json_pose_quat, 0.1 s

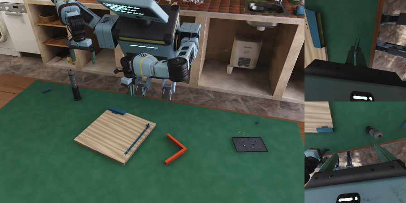R 360 -285 278, 0 0 -100, 0 -100 0, 110. L 310 -40 69, 1 0 -100, -96 27 -1, 8. Base. Camera 1396 413 889, -76 -23 -60, -28 96 -1
{"right": {"position": [0.360, -0.285, 0.278], "rotation": [0.000, -1.000, 0.000, -0.001], "gripper": 0.110}, "left": {"position": [0.310, -0.040, 0.069], "rotation": [0.001, -0.604, 0.797, -0.003], "gripper": 0.008}, "base": [0.000, 0.000, 0.000]}

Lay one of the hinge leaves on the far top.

{"right": {"position": [0.361, -0.286, 0.277], "rotation": [0.001, -1.000, 0.000, -0.001]}, "left": {"position": [0.310, -0.041, 0.069], "rotation": [0.001, -0.603, 0.797, -0.003], "gripper": 0.000}, "base": [0.008, -0.012, -0.001]}
